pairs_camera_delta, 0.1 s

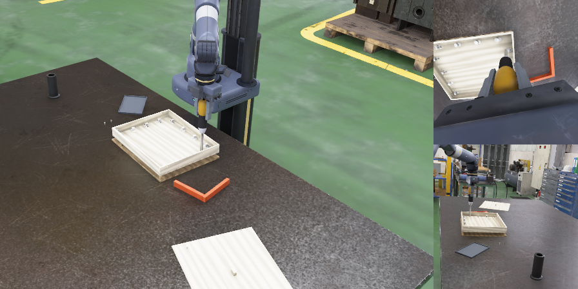R -46 -104 1796, -6 84 53, 76 38 -53, 36. Base. Camera 1062, 5 -84 -54

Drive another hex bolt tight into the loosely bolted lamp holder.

position x=+0 y=-2 z=-1 rotation rx=+0.1 ry=+0.1 rz=+0.0 grip=-36 | base forward=+0 left=+0 turn_left=+0.0
